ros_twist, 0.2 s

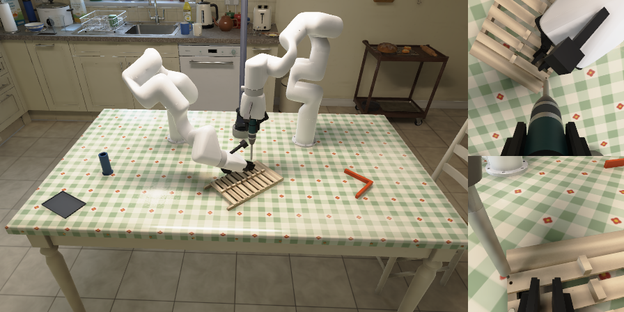R 349 37 45, -41 77 -50, 88 47 0, 11. L 302 49 221, 1 0 -100, -27 -96 0, 34. Camera 1507 12 891, -82 -3 -57, -4 100 1

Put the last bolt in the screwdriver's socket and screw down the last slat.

right_twist: {linear: {x: 0.000, y: 0.000, z: 0.000}, angular: {x: 0.00, y: 0.00, z: 0.00}}
right_gripper: {position: 0.011}
left_twist: {linear: {x: 0.000, y: -0.001, z: -0.009}, angular: {x: 0.00, y: 0.00, z: 0.00}}
left_gripper: {position: 0.000}
